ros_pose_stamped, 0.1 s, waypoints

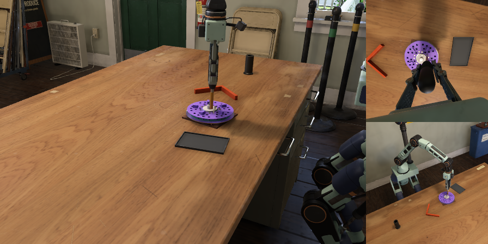R 531 286 160, 1 0 -100, -43 90 -1, 32. Base. Camera 110 1312 509, 42 -81 -42, -89 -46 1
pose: {position: {x: 0.5310, y: 0.2865, z: 0.1600}, orientation: {x: -0.219, y: 0.976, z: -0.002, w: 0.003}}
gripper: {position: 0.0317}
base: {forward: 0.0000, left: 0.0000, turn_left: 0.000}

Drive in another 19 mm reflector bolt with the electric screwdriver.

pose: {position: {x: 0.5266, y: 0.2860, z: 0.1599}, orientation: {x: -0.221, y: 0.975, z: -0.002, w: 0.005}}
gripper: {position: 0.0000}
base: {forward: 0.0001, left: -0.0007, turn_left: 0.000}
